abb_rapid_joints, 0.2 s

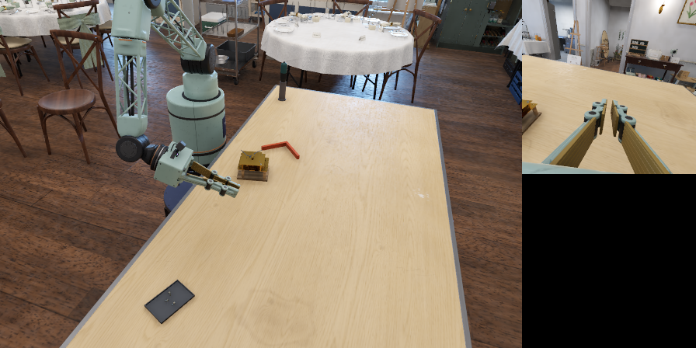R joints 103 50 109 83 69 -158, 171 -786 148, 90 -21 -38, -23 -97 0, 12. Torso joints 50. Base. Camera 176 -1679 867, 8 80 -59, 100 -8 2
MoveAbsJ [102.9,50.2,109.2,82.6,69.2,-157.8], vmax, fine, tool0;
g_MoveTo 12.0;
Set_torso [49.6];
Set_base [0.0,0.0,0.0];

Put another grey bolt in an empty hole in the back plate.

MoveAbsJ [103.0,50.1,109.3,82.6,69.2,-157.9], vmax, fine, tool0;
Set_base [-19.3,-44.5,0.0];
